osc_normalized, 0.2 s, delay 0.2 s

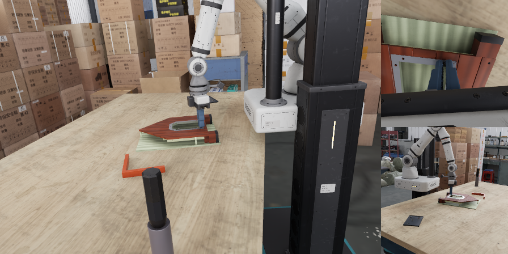R 34 402 58, 1 0 -100, -96 -28 -1, 5. Base. Camera -1004 390 427, 94 5 -34, 2 -100 -8

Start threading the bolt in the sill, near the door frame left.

[0.001, 0.001, 0.006, -0.004, 0.005, -0.036, 0.65, 0.000, 0.000, 0.000]
